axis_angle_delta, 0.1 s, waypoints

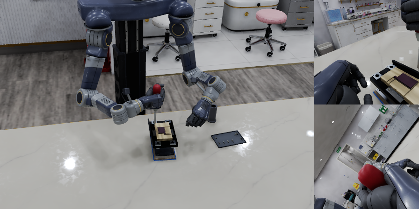R 360 -10 298, -74 66 12, 67 74 5, 0, tips 35 62 103, 20 36 71, 6 36 68, -9 32 63, -22 31 60. L 466 80 134, -9 -53 -84, -82 52 -24, 5, tips 18 -32 106, 18 -62 108, 6 -44 74, -10 -40 66, -21 -39 60. Base. Camera 1620 -558 1149, -76 32 -57, 38 93 2

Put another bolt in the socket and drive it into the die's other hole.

right position: -1.0 -0.4 -1.8; rotation: 0.09 -0.49 0.87 2.7; thumb: -0.1 0.2 -0.1; index: 0.2 1.0 -1.6; middle: 0.0 0.9 -1.1; ring: -0.1 1.1 -0.9; little: 0.0 1.0 -1.1
left position: -1.3 -0.6 0.5; rotation: 0.41 -0.61 -0.67 19.5; gripper: 0.6; thumb: 0.0 0.1 0.0; index: 0.0 0.0 0.0; middle: 0.0 0.0 -0.1; ring: 0.0 0.1 0.0; little: 0.0 0.0 0.0
base: 0.0 -0.1 0.0
